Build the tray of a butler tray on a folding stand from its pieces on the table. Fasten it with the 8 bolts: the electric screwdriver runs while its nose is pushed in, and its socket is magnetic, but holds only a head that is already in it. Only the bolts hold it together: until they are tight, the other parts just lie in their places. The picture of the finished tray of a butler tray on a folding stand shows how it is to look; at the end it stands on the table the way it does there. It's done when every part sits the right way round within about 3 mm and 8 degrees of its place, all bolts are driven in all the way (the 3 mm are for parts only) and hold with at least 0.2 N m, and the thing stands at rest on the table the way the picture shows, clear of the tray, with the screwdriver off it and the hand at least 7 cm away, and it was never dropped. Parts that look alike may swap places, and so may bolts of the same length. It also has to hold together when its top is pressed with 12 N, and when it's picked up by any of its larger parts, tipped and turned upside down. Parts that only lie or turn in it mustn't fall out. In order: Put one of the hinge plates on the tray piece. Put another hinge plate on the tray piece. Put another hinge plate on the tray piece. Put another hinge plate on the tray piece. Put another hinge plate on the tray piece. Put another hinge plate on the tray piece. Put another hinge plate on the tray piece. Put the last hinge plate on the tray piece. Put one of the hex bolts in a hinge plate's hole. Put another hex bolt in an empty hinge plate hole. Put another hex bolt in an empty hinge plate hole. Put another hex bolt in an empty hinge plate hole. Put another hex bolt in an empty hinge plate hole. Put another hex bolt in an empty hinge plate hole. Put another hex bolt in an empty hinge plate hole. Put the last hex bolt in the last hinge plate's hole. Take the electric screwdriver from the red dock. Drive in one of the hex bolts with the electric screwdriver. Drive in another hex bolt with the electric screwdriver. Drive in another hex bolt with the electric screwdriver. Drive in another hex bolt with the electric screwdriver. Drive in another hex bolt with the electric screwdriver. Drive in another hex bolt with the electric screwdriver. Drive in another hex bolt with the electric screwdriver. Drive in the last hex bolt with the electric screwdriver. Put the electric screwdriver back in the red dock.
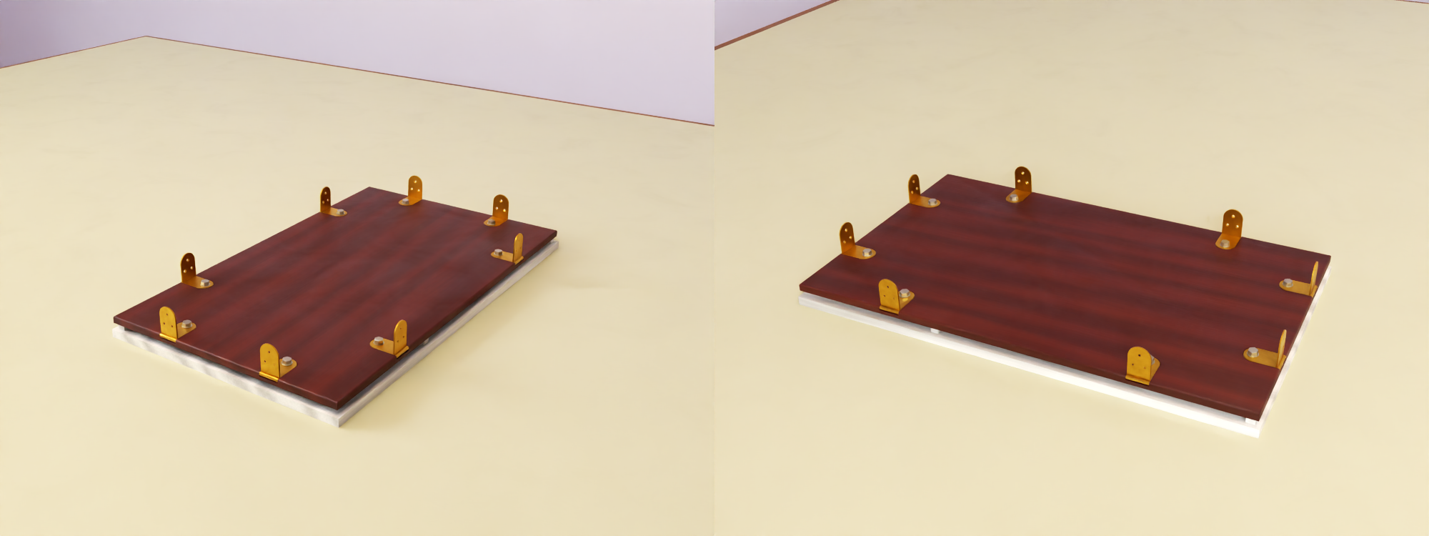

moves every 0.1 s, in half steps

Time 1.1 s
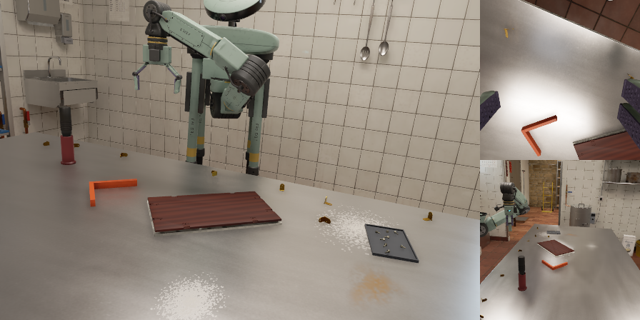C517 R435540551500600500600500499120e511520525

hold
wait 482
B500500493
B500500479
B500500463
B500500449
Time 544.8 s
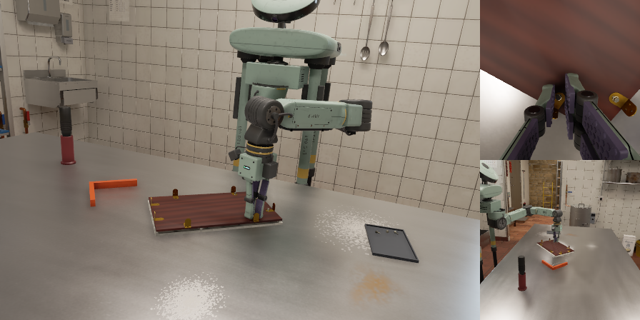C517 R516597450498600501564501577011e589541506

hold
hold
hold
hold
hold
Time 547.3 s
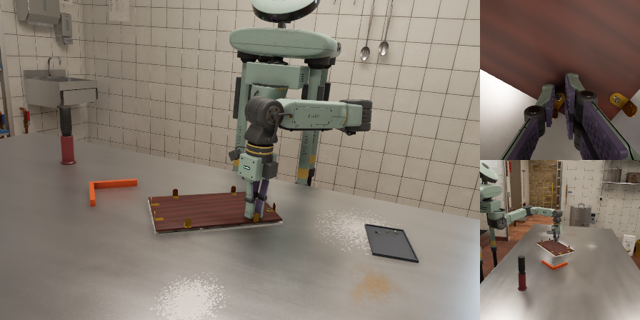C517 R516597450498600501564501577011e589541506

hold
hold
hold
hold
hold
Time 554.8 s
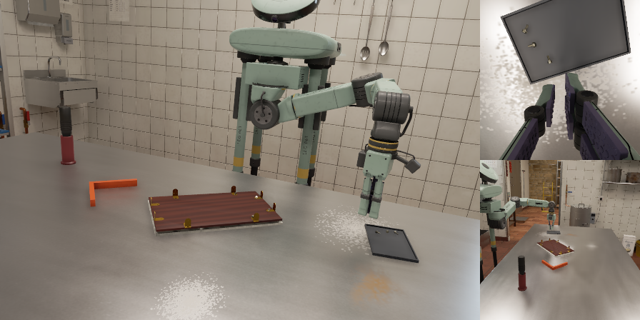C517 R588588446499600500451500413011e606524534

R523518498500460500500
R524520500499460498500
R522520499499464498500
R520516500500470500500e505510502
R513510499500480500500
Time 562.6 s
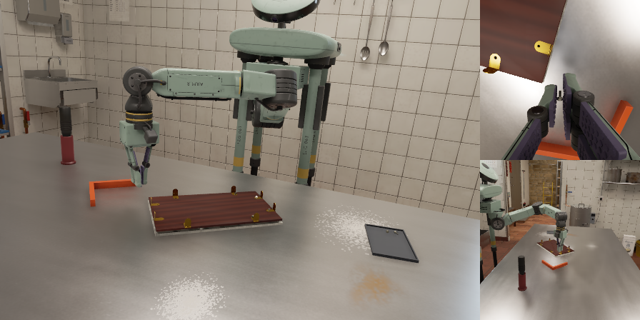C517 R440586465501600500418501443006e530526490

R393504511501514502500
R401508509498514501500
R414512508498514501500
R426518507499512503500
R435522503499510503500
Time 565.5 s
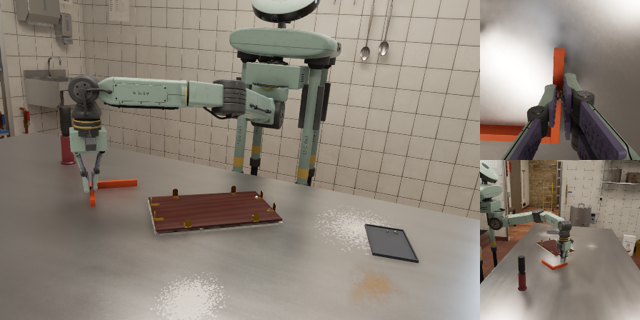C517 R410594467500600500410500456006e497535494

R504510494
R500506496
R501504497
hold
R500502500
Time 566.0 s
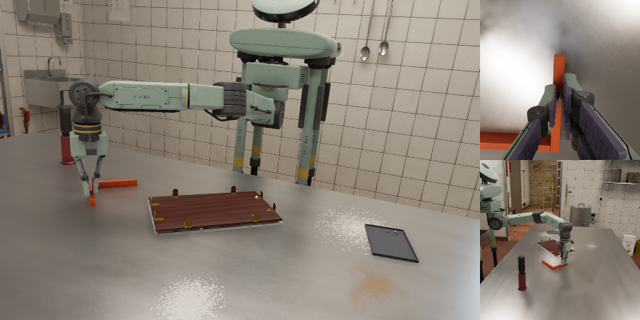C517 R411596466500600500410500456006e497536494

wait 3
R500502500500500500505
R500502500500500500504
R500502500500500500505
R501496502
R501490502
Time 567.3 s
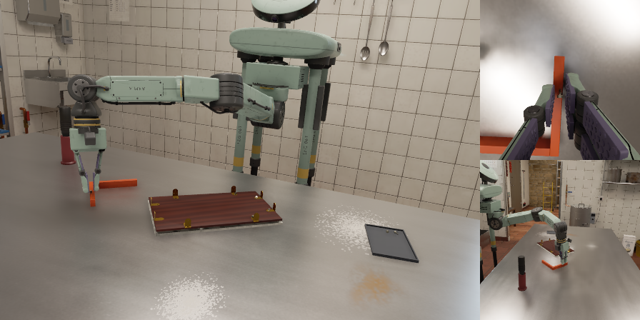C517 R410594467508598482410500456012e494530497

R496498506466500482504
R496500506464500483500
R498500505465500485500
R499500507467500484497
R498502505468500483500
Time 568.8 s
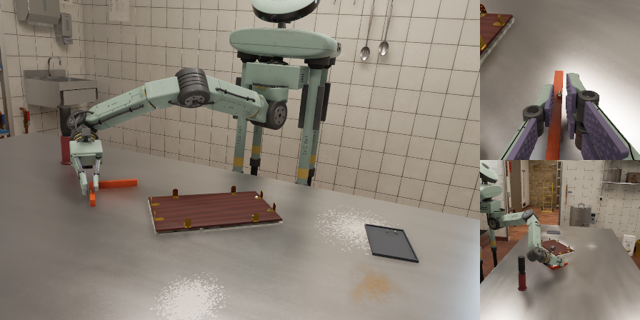C517 R408596471539545420410500457013e467532516

R496506506467500484500
R497504503472500486500
R499502503481500491500
R499502503489500496500
hold
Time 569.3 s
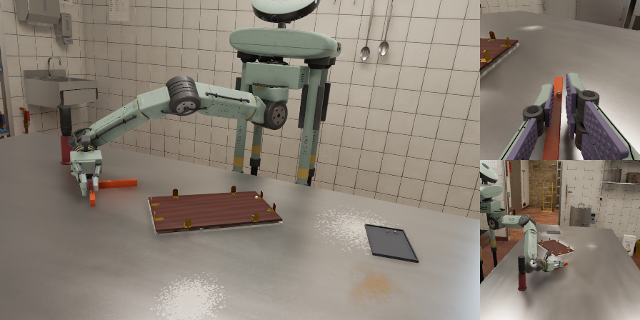C517 R408597472542523412410500456013e461539521

hold
hold
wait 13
R501500497
R502500495500502500500
R504500494
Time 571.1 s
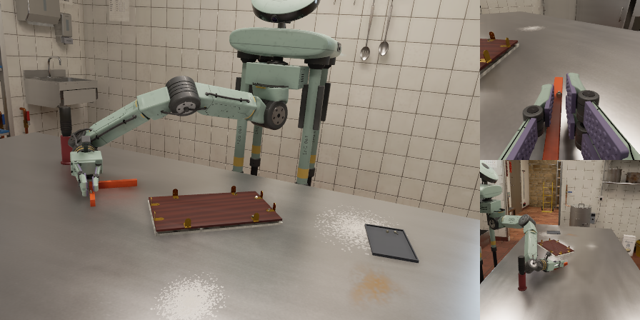C517 R408597472542523412410500457013e461539521

R504502494502502499500
R502502495
R501500497500502500500
hold
R500500500500500500496
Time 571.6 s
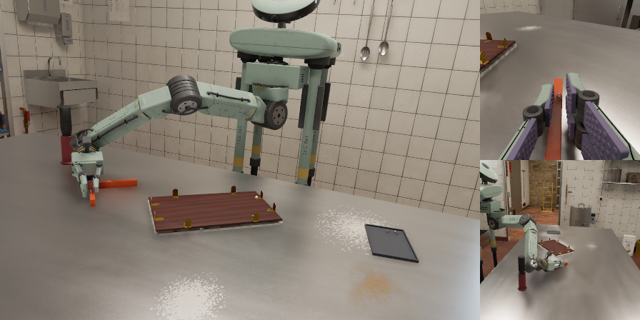C517 R409597471541523411409500458013e462538520

hold
R500502500
R500504500
R500504500500500500492
hold
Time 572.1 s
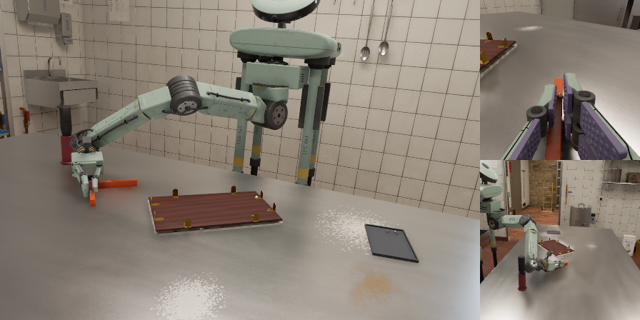C517 R409597471541523412409500458007e462538520

hold
hold
hold
hold
hold
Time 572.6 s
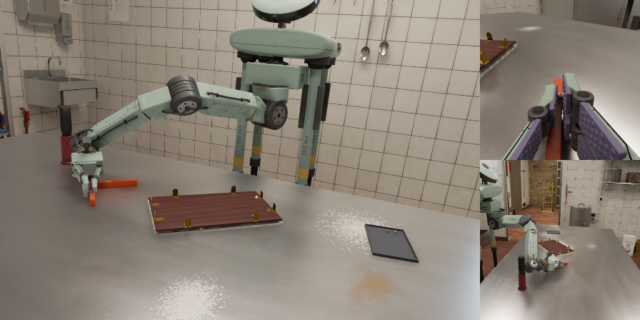C517 R409597471541522412409500458005e462538520

hold
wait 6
R500492500
R500476500
R504466498506502493500
R508468494515506485500
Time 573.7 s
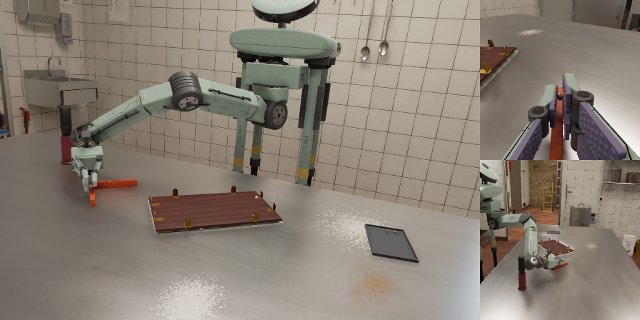C517 R409592471540524412409505459005e463535520

R509478491522508477500
R509482491525510473500
R512486492525510472500
R516488491525510473500
R514488492525512473500
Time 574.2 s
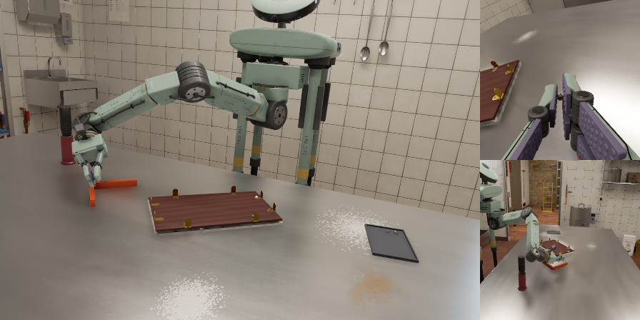C517 R412588468539534415410535473005e468527517

R514486492525514473500e527480481
R512488492525514473500e530492474
R513490490525514473500
R515492489523514474500
R516490491524516476500
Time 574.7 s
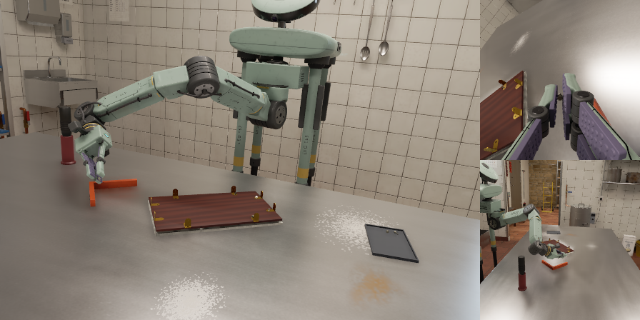C517 R416585466538544418420560495005e475523512

R516492491526518475500
R515494489526518475500e528490483
R515496489526518475500e531504475
R517498488524518476500
R517498490522520477500
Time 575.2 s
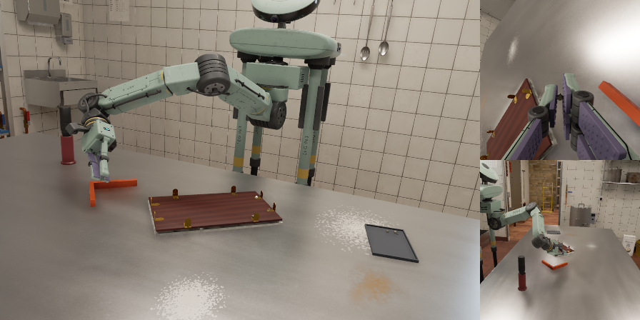C517 R420584463535554424437574523005e483521507

R517498490522520477500
R517496490524522476500
R518496487524522476500e531494482
R519498489523522479500e537508475
R518500492523524479500
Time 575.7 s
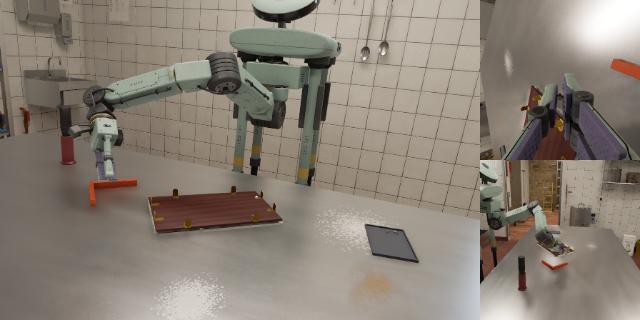C517 R425583460532563430460577551005e491519503

R517500490523524479500
R517496488521524479500
R518500487521524479500
R517500490522526481500e530502484
R517502490522526481500e535516476
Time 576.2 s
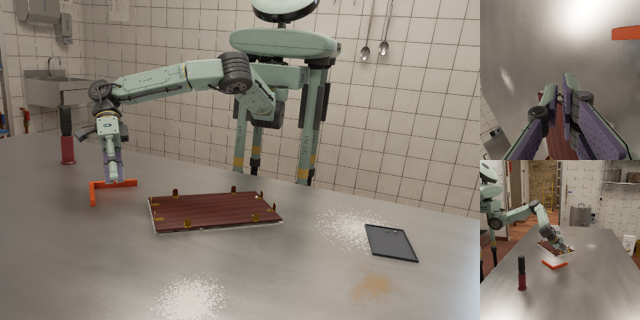C517 R429583458529571436489569572005e499518500

R518502487522526481500
R518502486522528481500
R518502487520528482500
R518502487521530484500
R518502487521530484500e531510486
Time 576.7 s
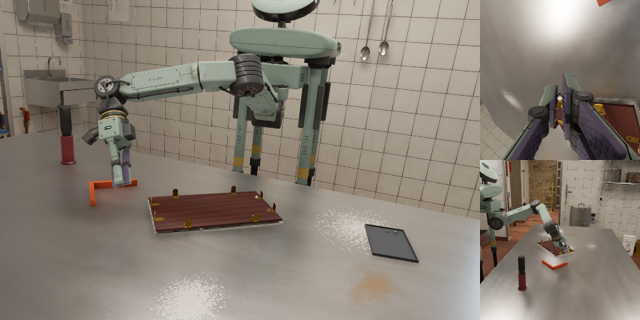C517 R434583454525579444520553583005e506519496

R519500489521530484500e533524481
R519500489519530485500
R517500490519530485500
R516500491519532485500
R516500491518532487500
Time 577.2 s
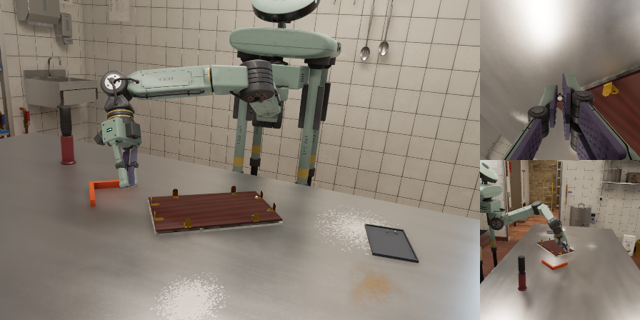C517 R439583452522585452549533580005e514522493

R519500489518532487500
R519498489519532489500
R517500490519532489500
R519502489517534490500
R517504490517534490500
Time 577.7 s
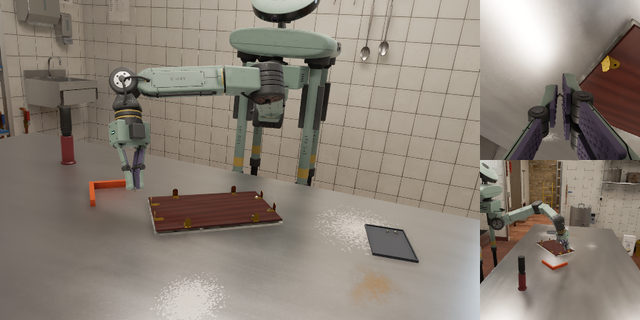C517 R444584449517590460574514565005e521522491

R517502488517534490500
R517502488517534490500
R516502491516534493500
R516502491516534493500
R516504491515534493500
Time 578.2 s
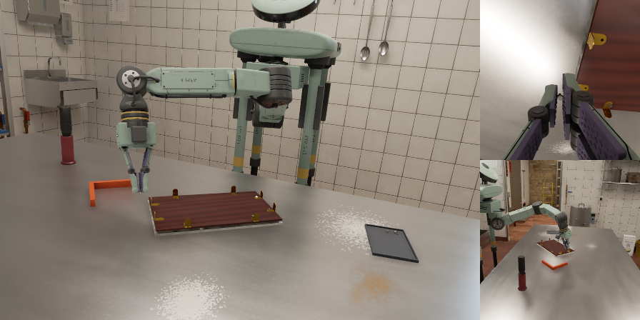C517 R448584446514594470592500540005e526524490

R516506491515536493500
R516506491515538495500
R517506488515536495500
R516506486515536495500
R517506488514536498500
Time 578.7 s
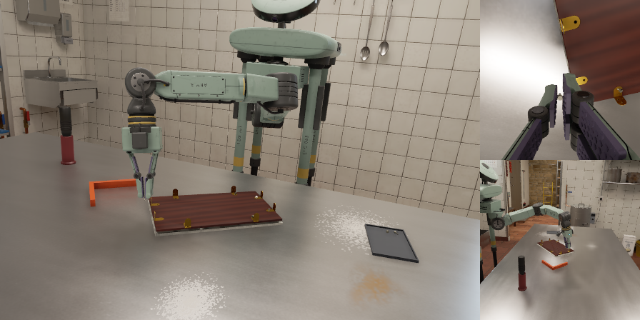C517 R452586443509597480599492506005e530527489

R519506489513536499500
R517506490513538499500
R517508490514538498500
R519508489513538499500
R517508490513538501500
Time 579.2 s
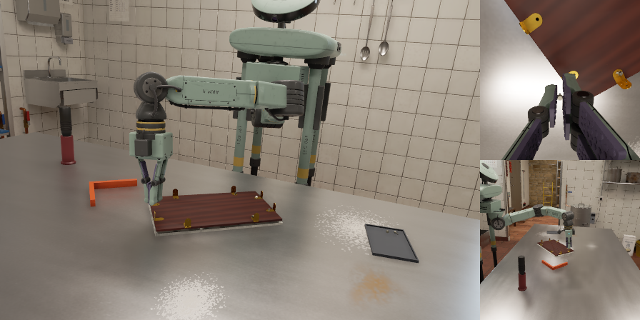C517 R457588441504599489596493471005e535531488

R515508493512538501500
R514510492512536501500
R516510491511536504500
R514508492511534504500
R512508492508530503500
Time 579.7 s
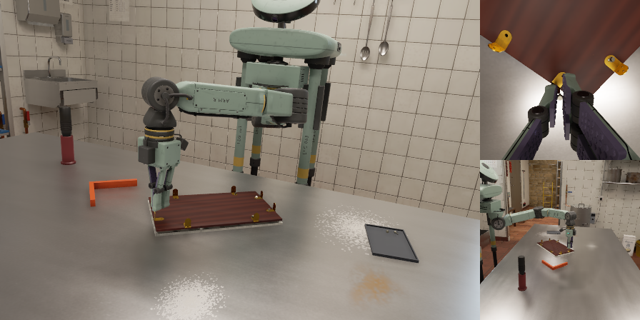C517 R461590438499600499581500442005e538536487

R506506495505520502500
R503502497
R500498500500502500500
hold
R500500500
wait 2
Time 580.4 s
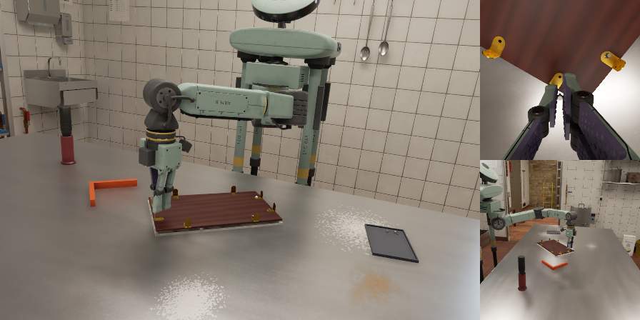C517 R461590438499600500577501437005e538537487

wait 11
R501502502
R507506510
R513510518500502500500e521494504
R511518515
R504524505502500499500
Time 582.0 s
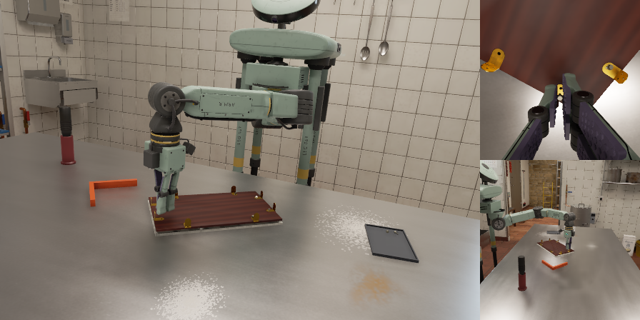C517 R463593441499600500577501436005e541537487

R500524500
R499516498
R500506500
R500504500
hold
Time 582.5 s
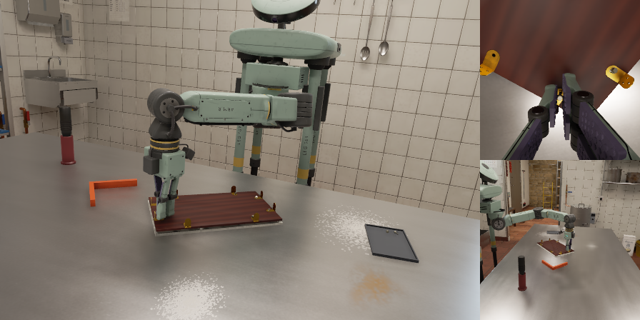C517 R463596440499600500577501436005e541538487

hold
hold
hold
hold
hold
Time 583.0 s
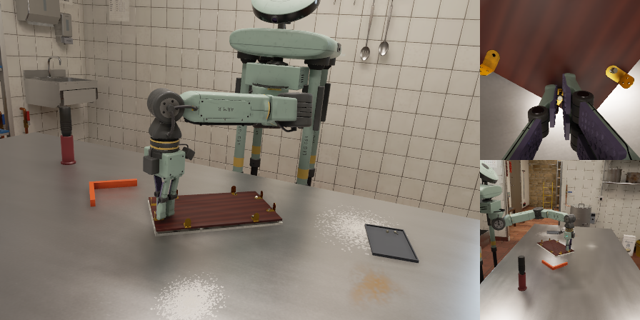C517 R463596440499600500577501436005e541538487

hold
hold
hold
hold
hold
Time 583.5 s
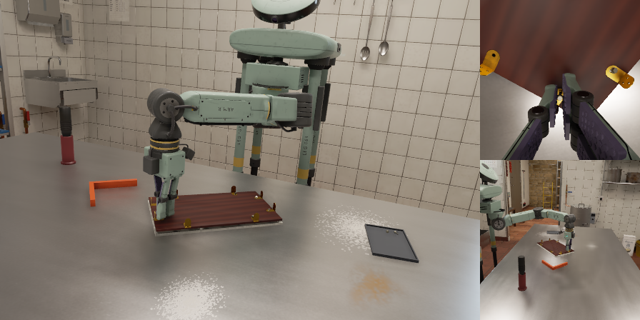C517 R463596440499600500577501436005e541538487

hold
hold
hold
R500502500
R500500500
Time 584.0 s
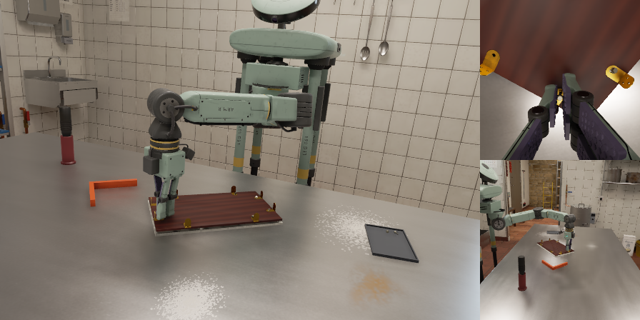C517 R463596440499600501577501436005e541538487

R503500501503500497500
R503500501505500496500
hold
hold
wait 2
R500502500
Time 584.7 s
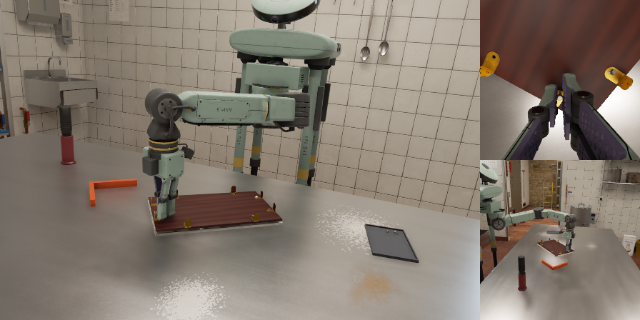C517 R464596441501600503577501436005e540538487

hold
hold
hold
hold
hold
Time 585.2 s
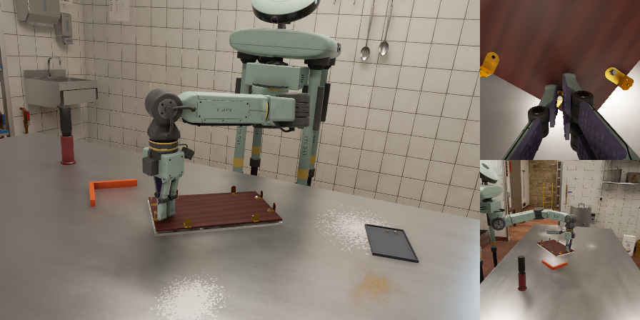C517 R464596441501600503577501436005e540538487

hold
hold
hold
hold
hold
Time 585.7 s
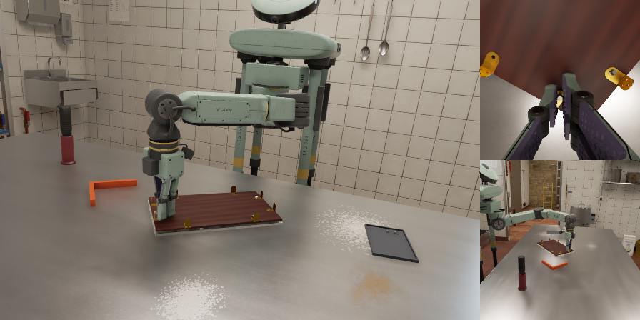C517 R464596441501600503577501436005e540538487

hold
hold
hold
hold
hold
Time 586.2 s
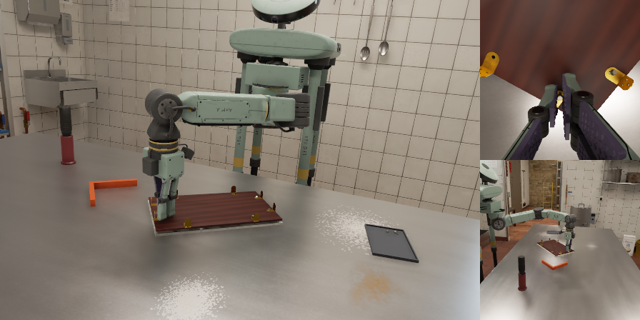C517 R464596441501600503577501436005e540538487

hold
R500500500499500503500
R500502500497500503500
R501502502497500503500
hold
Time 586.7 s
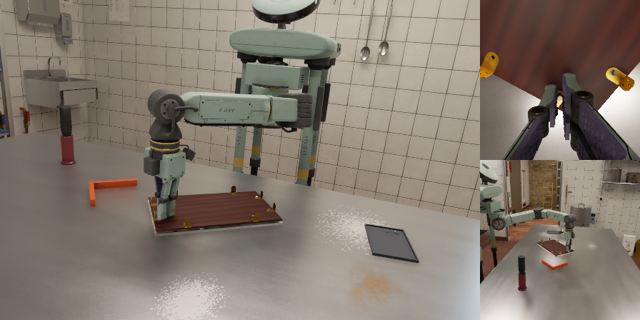C517 R464596441499600501577501436005e541538487

hold
hold
R500502500
hold
R500504500
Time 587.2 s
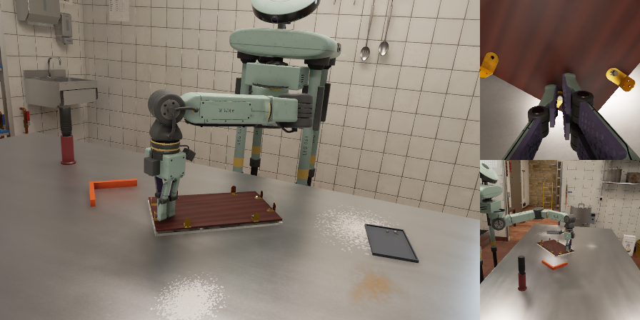C517 R464596441499600501577501436005e542539487

hold
R502502499
R500502500
R500504500
hold
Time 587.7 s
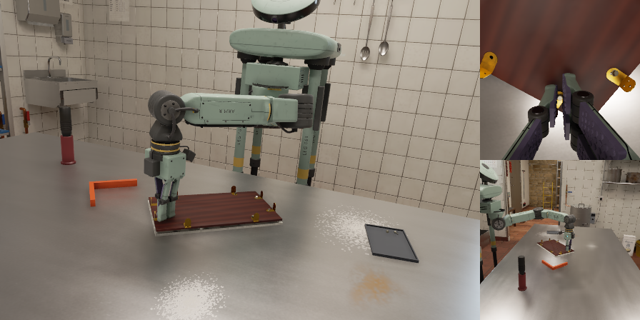C517 R464597441499600501577501436005e542539487

R500504500
hold
hold
hold
hold
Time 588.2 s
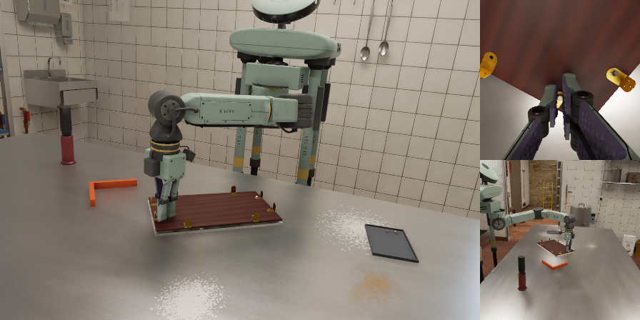C517 R464597441499600501577501436005e542539487

hold
hold
hold
hold
hold
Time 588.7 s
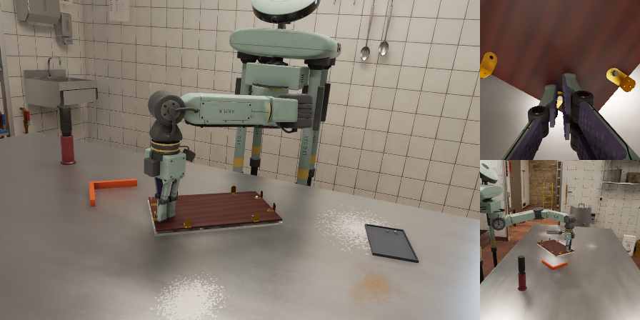C517 R464597441499600501577501436005e542539487

hold
hold
hold
R499502498
hold
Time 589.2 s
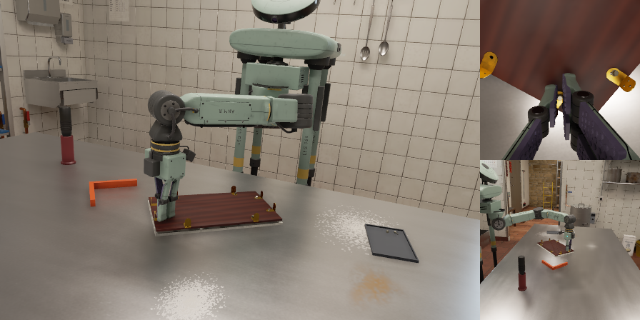C517 R464597441499600501577501436005e541539487

hold
R500502500500500500514
R500502500500500500505
hold
hold
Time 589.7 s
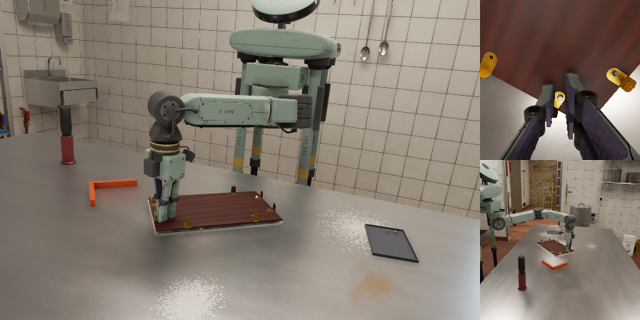C517 R464597441499600501577502436011e541539487

hold
hold
hold
hold
hold
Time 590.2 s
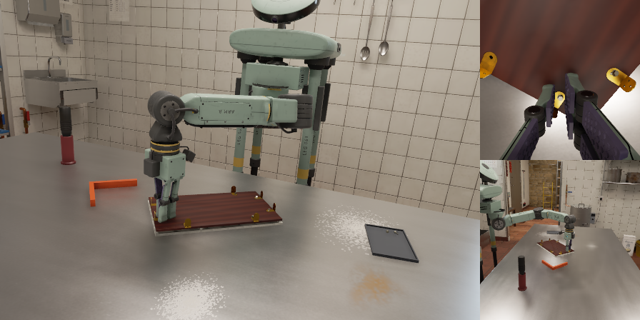C517 R464597441499600501577501436011e541539487

hold
hold
hold
hold
hold
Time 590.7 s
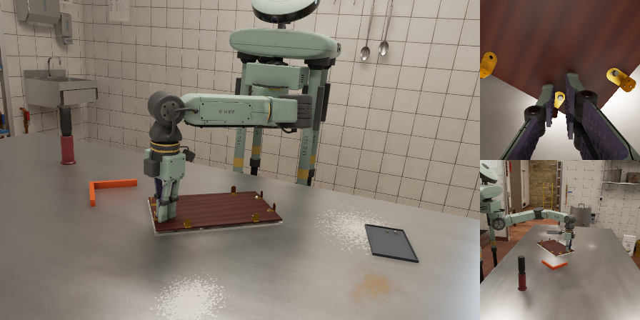C517 R464597441499600501577501436011e541539487

hold
hold
hold
hold
hold
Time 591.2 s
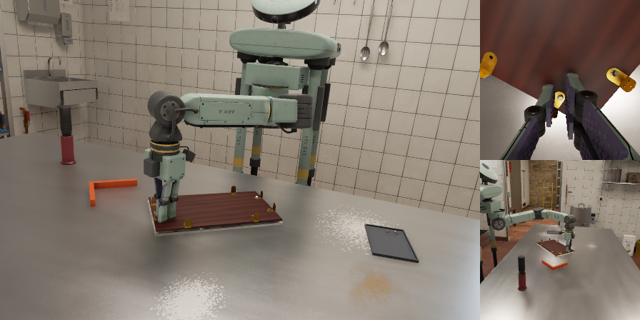C517 R464597441499600501577502436011e541539487

hold
hold
hold
hold
hold
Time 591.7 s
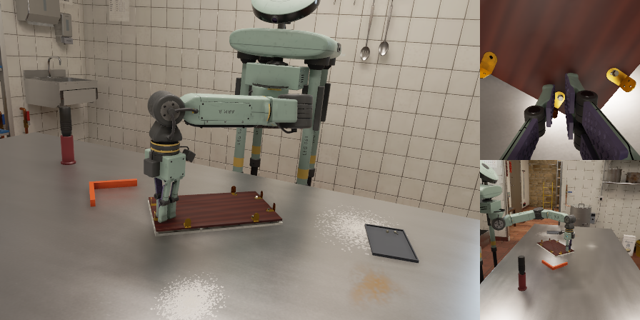C517 R464597441499600501577501436011e541539487

hold
hold
hold
hold
hold
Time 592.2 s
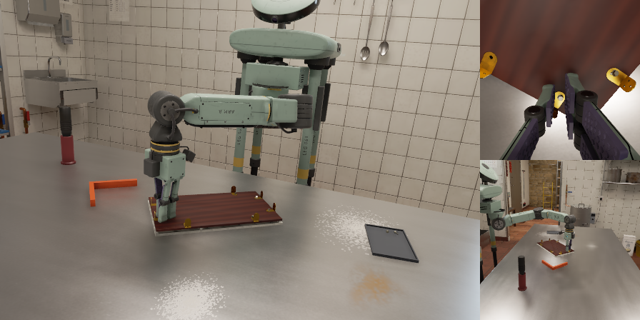C517 R464597441499600501577501436011e541539487

hold
hold
hold
hold
hold
